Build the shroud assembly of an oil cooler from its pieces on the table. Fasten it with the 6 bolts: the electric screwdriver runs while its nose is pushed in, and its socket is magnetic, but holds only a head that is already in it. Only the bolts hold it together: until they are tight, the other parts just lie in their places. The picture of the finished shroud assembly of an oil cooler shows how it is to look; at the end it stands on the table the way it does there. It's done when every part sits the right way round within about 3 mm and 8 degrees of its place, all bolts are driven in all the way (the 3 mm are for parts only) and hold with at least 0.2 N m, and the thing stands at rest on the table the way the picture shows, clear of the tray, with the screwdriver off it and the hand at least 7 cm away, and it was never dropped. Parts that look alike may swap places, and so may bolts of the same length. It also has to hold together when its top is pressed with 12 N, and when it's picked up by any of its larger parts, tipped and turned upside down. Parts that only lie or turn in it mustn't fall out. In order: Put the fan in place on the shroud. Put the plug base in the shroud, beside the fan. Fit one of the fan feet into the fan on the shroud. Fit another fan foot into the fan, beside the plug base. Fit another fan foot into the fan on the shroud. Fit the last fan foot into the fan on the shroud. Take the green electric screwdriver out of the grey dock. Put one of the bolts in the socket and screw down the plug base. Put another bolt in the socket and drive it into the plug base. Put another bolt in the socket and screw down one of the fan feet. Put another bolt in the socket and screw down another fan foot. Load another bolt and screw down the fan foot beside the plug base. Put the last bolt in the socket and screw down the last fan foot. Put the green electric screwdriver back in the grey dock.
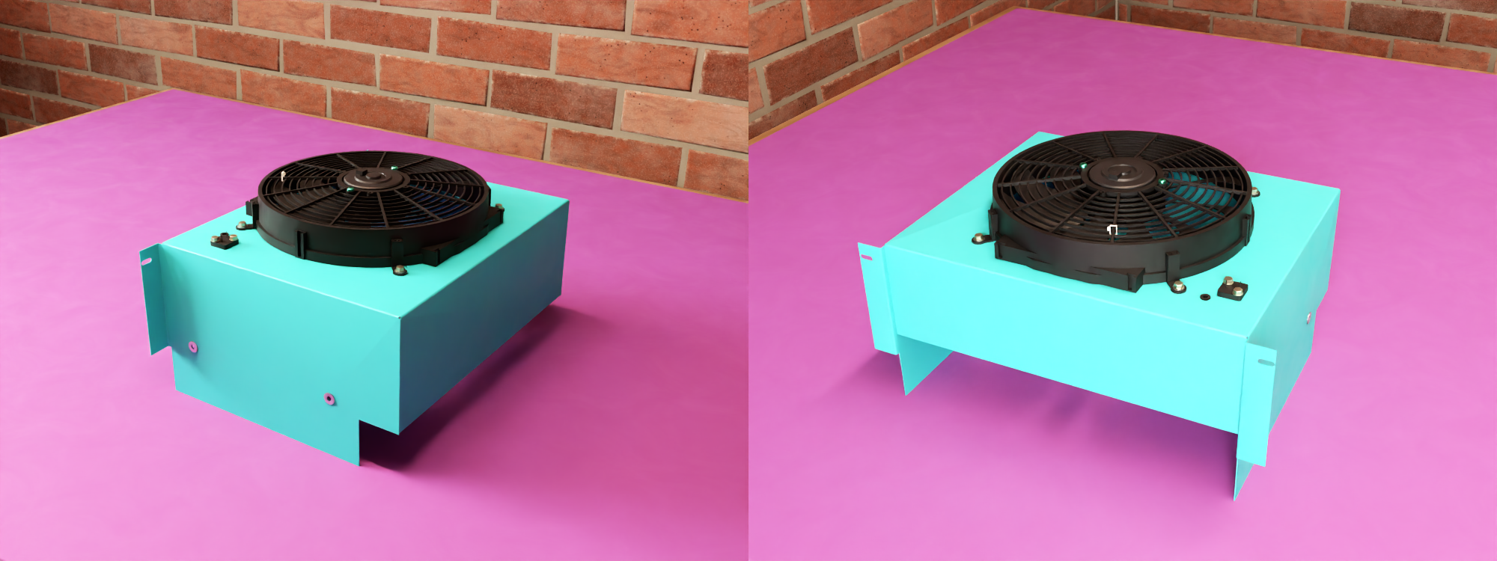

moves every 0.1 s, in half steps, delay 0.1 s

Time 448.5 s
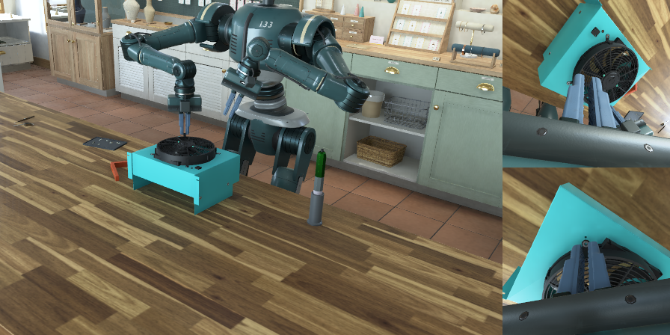C523 R450653682500600499599500515007e397591736 L487620633463593505408463511007e577598628

R496502500
hold
R499502498
hold
R502500499
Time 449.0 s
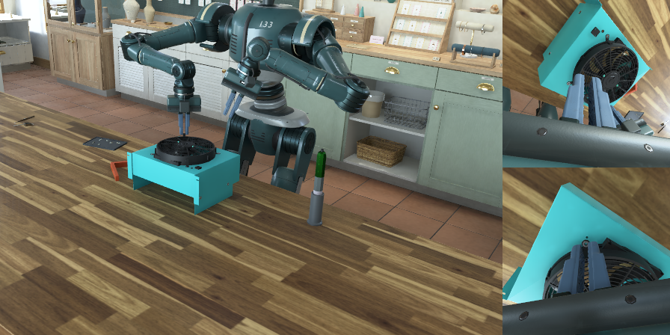C523 R450653682500600499599500515007e397591736 L487620633463593505408463511007e577598628

hold
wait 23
R500502500
hold
R500502500
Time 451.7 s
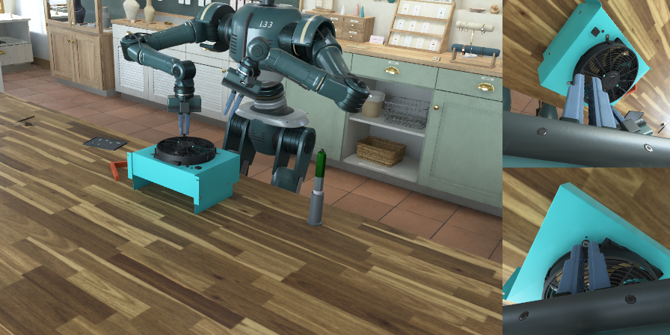C523 R450653682500600499599500515007e397591736 L487620633463593505408463511007e577598628

hold
R500502500
hold
R500502500
hold
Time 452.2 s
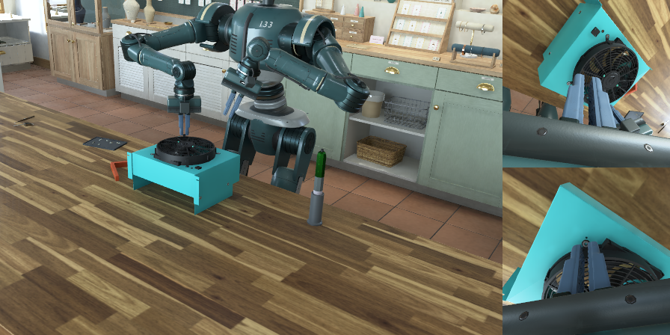C523 R450654682500600499599500515007e397592736 L487620633463593505408463511007e577598628

hold
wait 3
Re501508502
hold
hold
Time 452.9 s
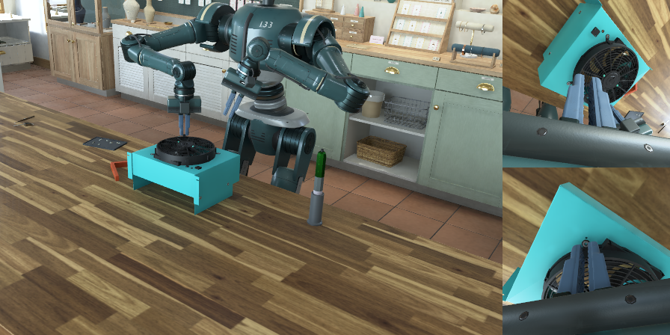C523 R450654682500600499599500515007e397592736 L487620633463593505408463511007e577598628

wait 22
R501502502
R501504502
R501506502
R501506502
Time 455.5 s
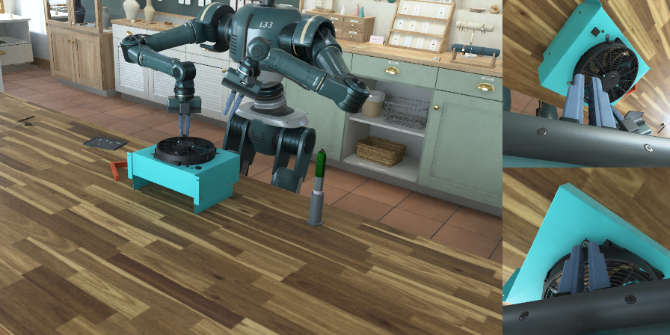C523 R450654682500600499599500515007e397593737 L487620633463593505408463511007e577598628

R501504502
R501504502500498500508
R501504502
hold
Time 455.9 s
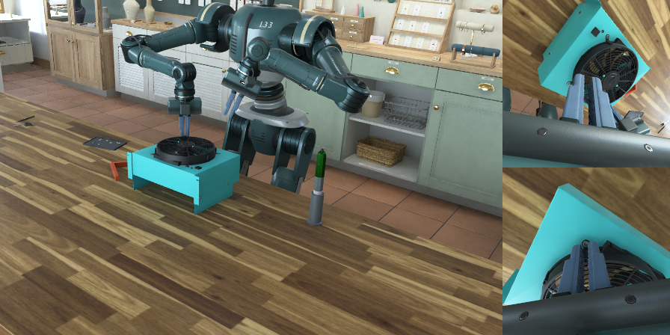C523 R450655682500600499599500515008e397593737 L487620633463593505408463511007e577598628

hold
hold
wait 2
R500492500500500500505
R498482501
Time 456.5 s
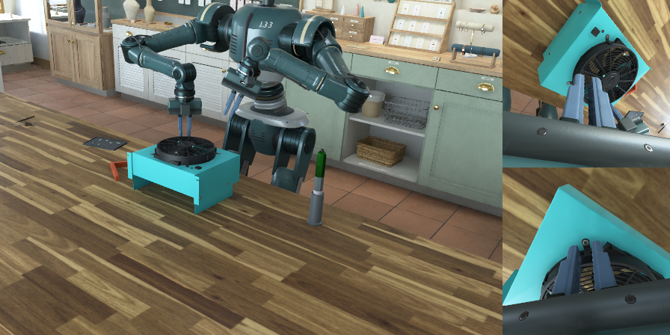C523 R450655682500600499599500516016e397593737 L487620633463593505408463511007e577598628

R498472501
R500462500
R502460499
R500468500
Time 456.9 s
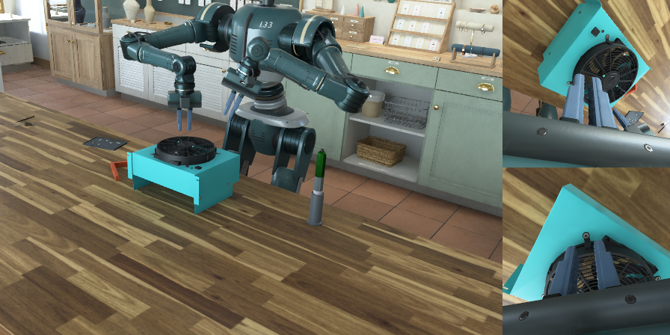C523 R450648682500600499599500516020e396591737 L487620633463593505408463511007e577598628

R500482500500500500505
R500492500
R500498500502500499497
hold
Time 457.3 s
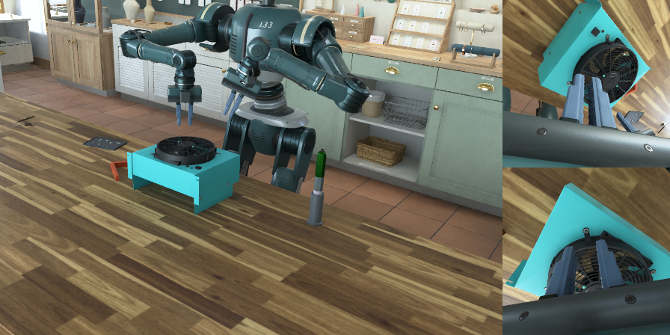C523 R450645682500600499599500516025e396588736 L487620633463593505408463511007e577598628

hold
hold
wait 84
R498502501500502500500 L502500499500500500506
R486506511500510500500 L509500496
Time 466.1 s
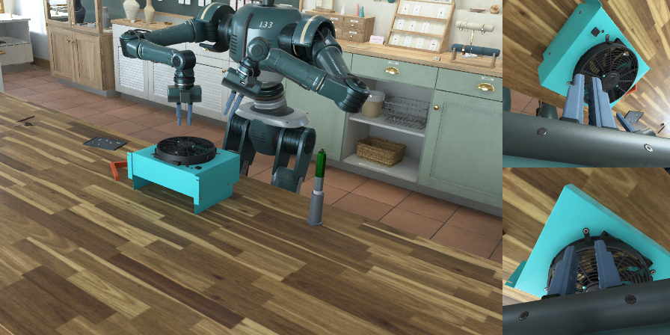C523 R450645682501600500599499516022e396588736 L487620633463593505408463511008e577598628

R468512522500520500503 L517502494499498498500
R449516536500530500500 L528504493500498496500
R432520549500540500494 L537506489501498493504
R423522557500546500500 L547506486501496493500
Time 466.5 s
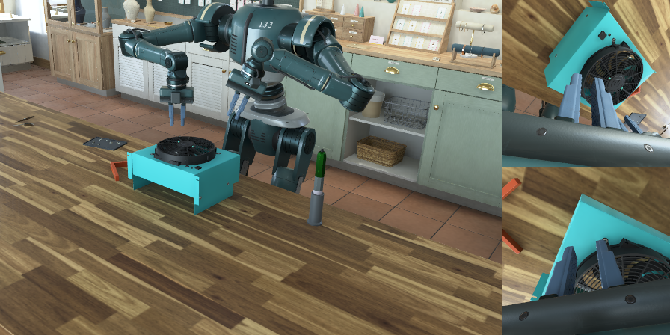C523 R441648688501600500600499497024e393589744 L492621631465594504407465510017e580597628

R418524560500546500500 L553506485500496491505
R416526561500546500500 L557508484500496491500
R416528561500548500497 L558508483500496491505
R420528559501548502507 L560506482499496489500
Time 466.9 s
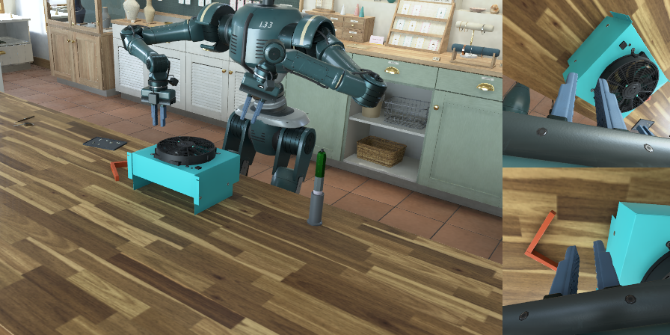C523 R423653701501600499593499463016e390588767 L504622628471596503405470507026e589594631

R420528559501546502500 L560504482501496488505
R419526557500546500500 L558504483502496490500
R417526558500548500500 L558506483500496491505
R420526559500548500500 L559506480499496489500
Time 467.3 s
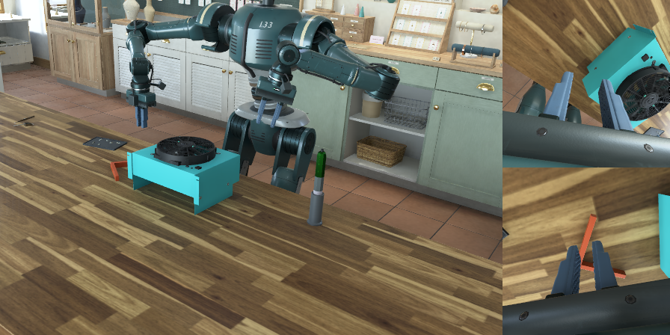C523 R404659714500600499573499432016e392586785 L517623624478597503403478504036e599590635

R420526559500546500497 L559506480499496489505
R420524559500546500500 L556506482500496491500
R422524558501548502500 L554506483500496491504
R421524556501548502500 L557506481499496489500
